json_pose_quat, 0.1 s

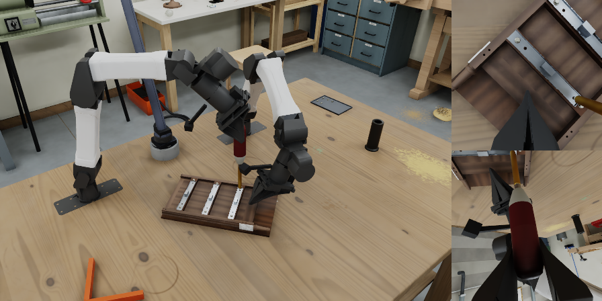R 344 70 221, 44 56 -71, -79 61 0, 35. L 410 62 35, -11 -40 -91, -96 27 0, 0. Camera 1027 -464 782, -67 47 -58, 59 81 -2
{"right": {"position": [0.344, 0.070, 0.221], "rotation": [0.345, -0.407, 0.829, 0.167], "gripper": 0.035}, "left": {"position": [0.410, 0.062, 0.035], "rotation": [0.166, 0.590, -0.780, 0.129], "gripper": 0.000}}

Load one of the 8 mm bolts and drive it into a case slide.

{"right": {"position": [0.344, 0.069, 0.219], "gripper": 0.030}}
